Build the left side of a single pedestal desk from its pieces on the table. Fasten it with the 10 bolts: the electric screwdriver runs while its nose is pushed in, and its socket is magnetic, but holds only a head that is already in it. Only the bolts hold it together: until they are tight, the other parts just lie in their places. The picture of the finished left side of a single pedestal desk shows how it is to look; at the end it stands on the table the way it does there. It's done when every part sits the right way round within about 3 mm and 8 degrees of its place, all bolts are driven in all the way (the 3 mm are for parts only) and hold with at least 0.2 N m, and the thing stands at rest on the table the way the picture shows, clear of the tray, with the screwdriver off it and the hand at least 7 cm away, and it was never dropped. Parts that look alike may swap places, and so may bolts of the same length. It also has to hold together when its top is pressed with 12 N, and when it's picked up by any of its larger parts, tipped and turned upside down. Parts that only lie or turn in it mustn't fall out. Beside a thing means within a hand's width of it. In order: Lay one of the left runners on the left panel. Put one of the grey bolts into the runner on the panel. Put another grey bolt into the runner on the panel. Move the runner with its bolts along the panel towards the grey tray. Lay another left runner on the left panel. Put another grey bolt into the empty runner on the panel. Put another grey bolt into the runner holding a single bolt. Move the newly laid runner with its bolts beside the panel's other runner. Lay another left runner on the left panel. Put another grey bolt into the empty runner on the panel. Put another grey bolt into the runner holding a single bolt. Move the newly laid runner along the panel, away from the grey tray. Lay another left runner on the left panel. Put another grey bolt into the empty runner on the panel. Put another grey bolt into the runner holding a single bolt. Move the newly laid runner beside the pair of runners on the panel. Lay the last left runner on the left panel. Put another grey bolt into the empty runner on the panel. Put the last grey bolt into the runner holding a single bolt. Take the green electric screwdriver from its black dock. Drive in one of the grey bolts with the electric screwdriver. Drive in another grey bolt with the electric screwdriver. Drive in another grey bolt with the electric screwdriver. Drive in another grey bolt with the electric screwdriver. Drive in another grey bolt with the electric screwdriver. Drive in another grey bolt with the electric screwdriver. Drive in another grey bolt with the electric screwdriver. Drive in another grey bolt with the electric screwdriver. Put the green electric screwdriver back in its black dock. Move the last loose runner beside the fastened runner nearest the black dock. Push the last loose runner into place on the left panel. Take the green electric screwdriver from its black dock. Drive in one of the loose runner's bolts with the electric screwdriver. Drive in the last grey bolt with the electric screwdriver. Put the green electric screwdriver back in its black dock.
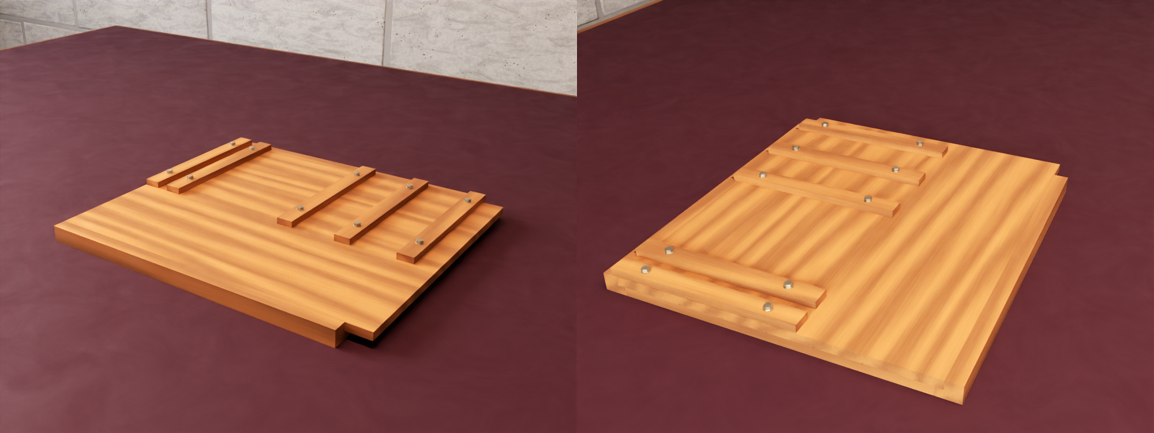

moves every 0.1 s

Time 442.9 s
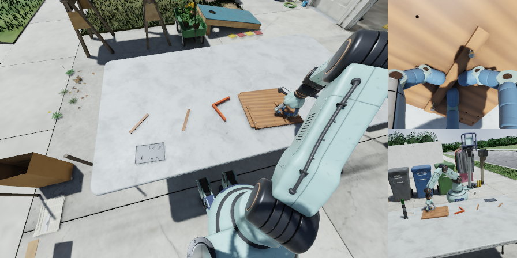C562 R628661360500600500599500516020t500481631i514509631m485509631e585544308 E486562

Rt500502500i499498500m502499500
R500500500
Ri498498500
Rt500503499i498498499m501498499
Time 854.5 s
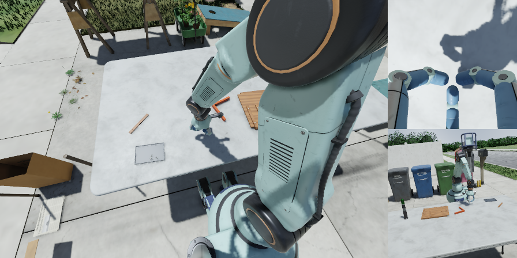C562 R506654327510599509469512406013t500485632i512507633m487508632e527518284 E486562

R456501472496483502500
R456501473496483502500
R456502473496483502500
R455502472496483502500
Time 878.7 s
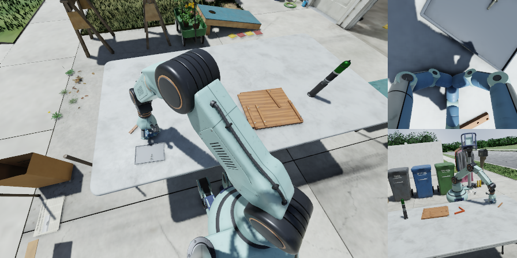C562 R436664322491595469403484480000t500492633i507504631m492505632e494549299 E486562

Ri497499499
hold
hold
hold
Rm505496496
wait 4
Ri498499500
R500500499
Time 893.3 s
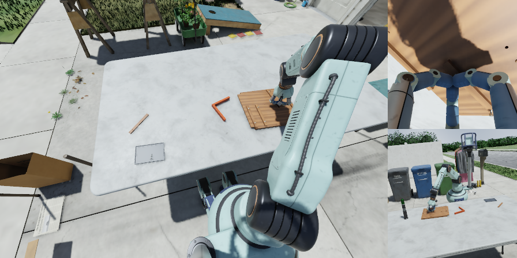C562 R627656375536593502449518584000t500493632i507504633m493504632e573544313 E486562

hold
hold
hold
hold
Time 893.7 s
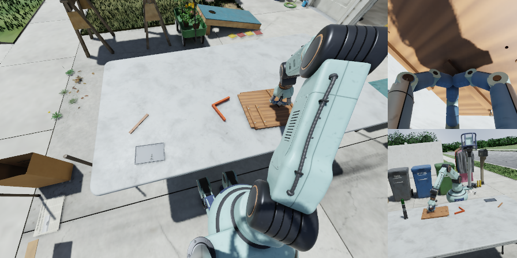C562 R627656375536593502449518584000t500493632i507504633m493504632e573544313 E486562

R500501500
hold
hold
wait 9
R500501500
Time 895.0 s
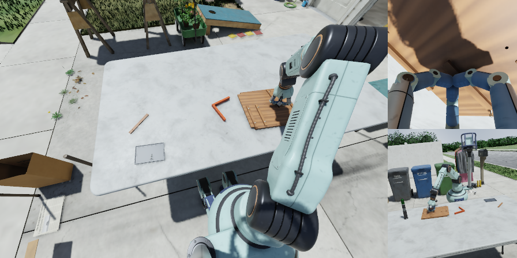C562 R627656375536593502449518584000t500493632i507504633m493504632e573544313 E486562

Rt500501500i497498497m502499499
R500501500t500499500i501500500m501500500
Rt500498500i502501500m498501500
Rt500498500m499500500
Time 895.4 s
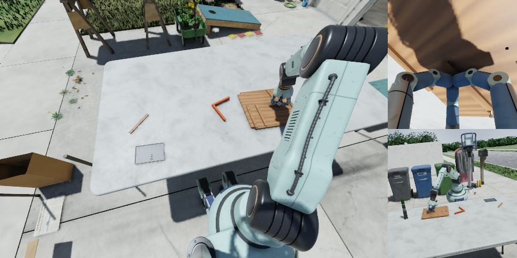C562 R627657375536593502449518584001t500492633i508505633m493504632e573545313 E486562

Rt500498500
Rm499500500
Rt500496500i503502500m496502501
Ri503501500
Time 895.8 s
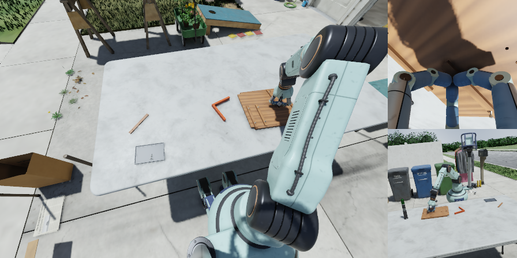C562 R627657375536593502449518584005t500489633i509506633m491505632e573544313 E486562

Ri502501500
Rm499501500
R500499500t500499500i501501500m499501500
R500496500m499501500
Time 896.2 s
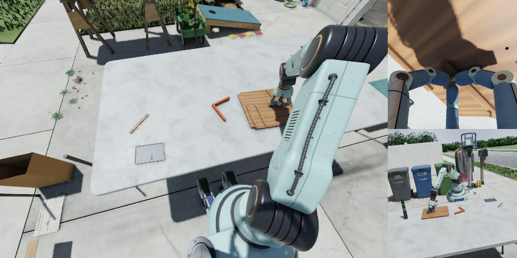C562 R627657375536593502449518584010t500487633i511507633m489507633e573544313 E486562

R500491500t500499500
R500485500
R500485500
hold
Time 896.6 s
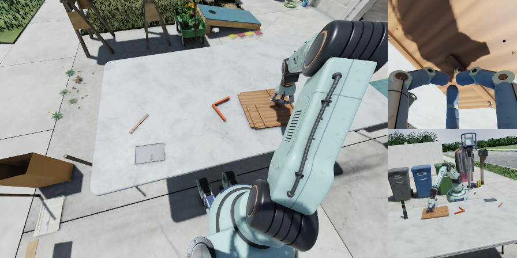C562 R627651375536593502449517584012t500486633i512507633m488507633e572542311 E486562

hold
R500500500
hold
hold
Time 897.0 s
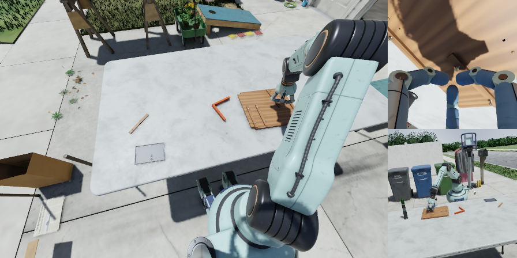C562 R627651375536593502449518584012t500486633i512507633m488507633e572541311 E486562

hold
hold
hold
hold
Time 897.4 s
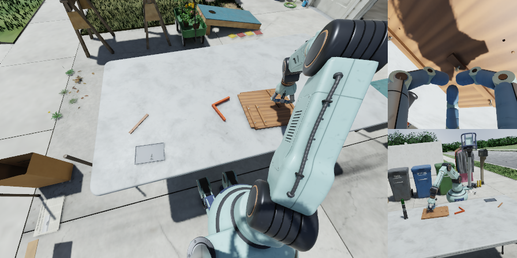C562 R627651375536593502449518584012t500486633i512507633m488507633e572541311 E486562

hold
hold
hold
hold
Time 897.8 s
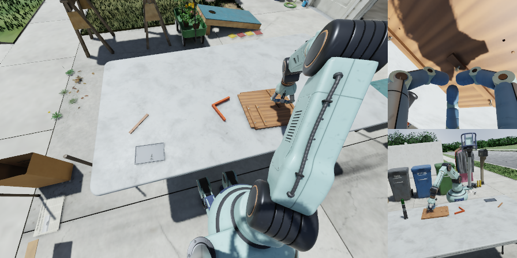C562 R627651375536593502449518584012t500486633i512507633m488507633e572541311 E486562

hold
hold
hold
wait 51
Rt500499500i501500500m499500500
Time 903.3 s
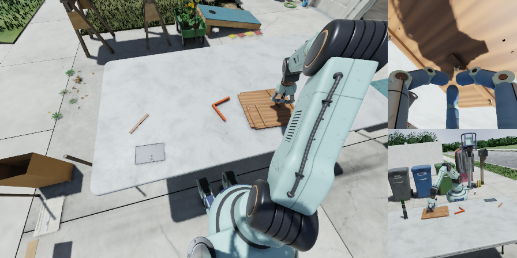C562 R627651375536593502449518584012t500486633i512507633m488507633e572541311 E486562

R500500501501503501500
R500499501502506502500t500498500i502501500m498501500
R500498503504512503500
R500498505506519504500t500497500i503502500m498502500
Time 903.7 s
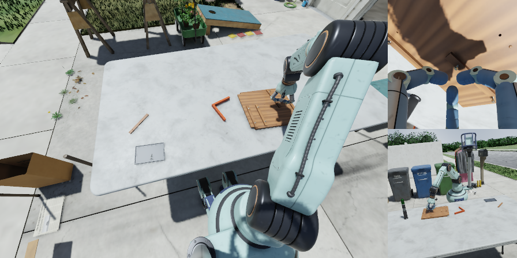C562 R627650376533594502457513589016t500484633i514508633m486508633e573542311 E486562

R499499507508526506500t500498500
R499499508509531507500t500497500i503502500m497502500
R499500508509533507500
R500501508509534508500t500497500i502501500m497501500
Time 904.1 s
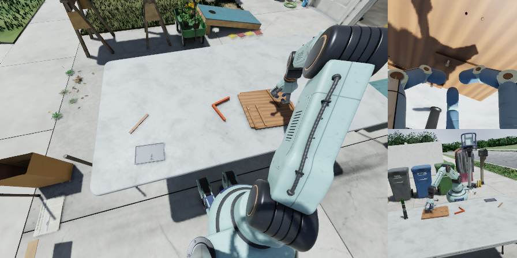C562 R626650379525597501500499600023t500481633i517510633m484510633e575545313 E486562

R500501509508535508500t500497500i502501500m497501500
R499501509507535508500i502501500
R499501509505535507500t500497500i503502500m497502500
R500500508504535507500
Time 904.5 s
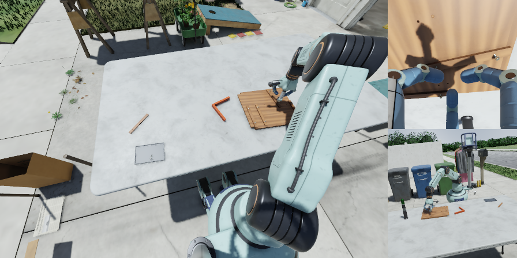C562 R626651383514599500552492585029t500477633i519511633m481511633e579550315 E486562

R500501508504535508500t500496500i503502500m497502500
R499501508503535507500
R499501508502531506500t500496500i503502500m497502500
R499501507501527506500t500498500
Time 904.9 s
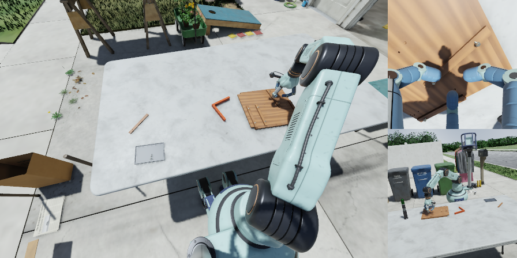C562 R625651386504600500588496547036t500473633i522513633m478513633e582555317 E486562

R500500505501520504500
R500501503501513503500
R500500501500506501500
hold
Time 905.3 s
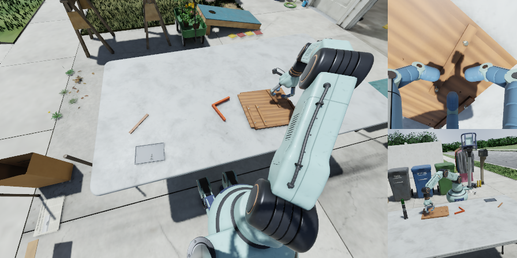C562 R625651388500600500596500527039t500472633i524514633m476514633e584558317 E486562

R500500500500500500500
hold
hold
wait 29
R499507500
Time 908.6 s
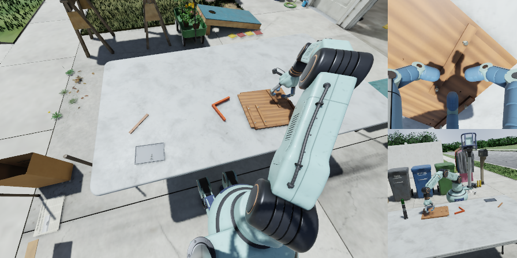C562 R625651388500600500596500527039t500472633i524514633m476514633e584558317 E486562

R499516500500499500500
R499521500
R499520500500499500500
R499515500
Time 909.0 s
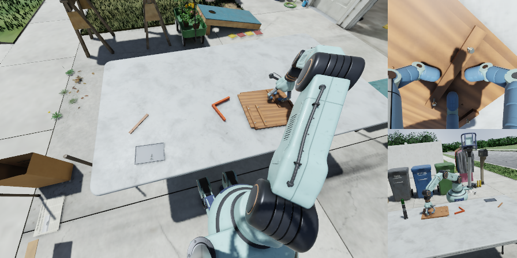C562 R624660387500600500596500528039t500472633i524514633m476514633e584562319 E486562

R500509500
Ri501500500
R500503500
hold
hold
Rm499501501
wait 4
Ri502501501m498501501
Rt500505501i497498501m503498501
hold
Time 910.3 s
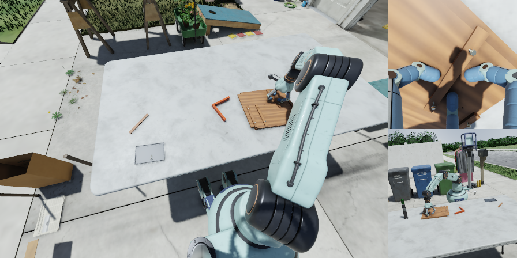C562 R625661388500600500596500528038t500473632i524514632m476514632e585562319 E486562

Rt500511500i490494500m510494500
Rt500510500i490494500m510494500
Rt500499499i498499499m502499499
Rt500498499i500499498m500499498
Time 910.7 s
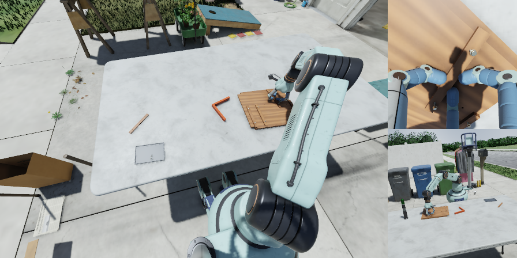C562 R625661388500600500596500528021t500482632i516510632m485510632e585562319 E486562

Rt500501499i498498498m502498498
R500501501
hold
hold
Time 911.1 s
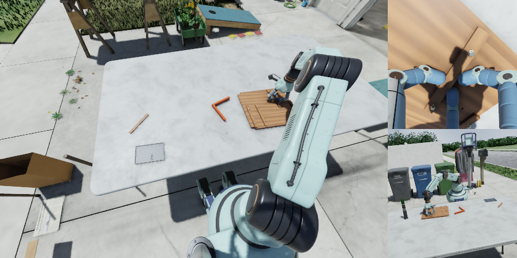C562 R625661388500600500596500528020t500481631i515509631m485509631e585563319 E486562

R500500500
hold
hold
hold
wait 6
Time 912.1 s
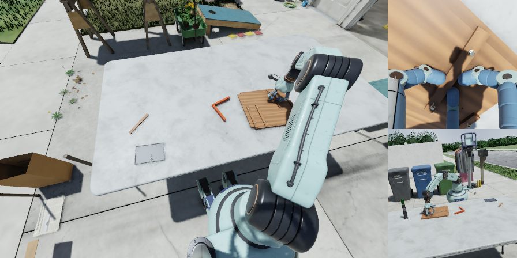C562 R625661388500600500596500528019t500481632i514509631m486509631e585563319 E486562

hold
hold
Rt500502499m500498500
R500500500
Ri500498500
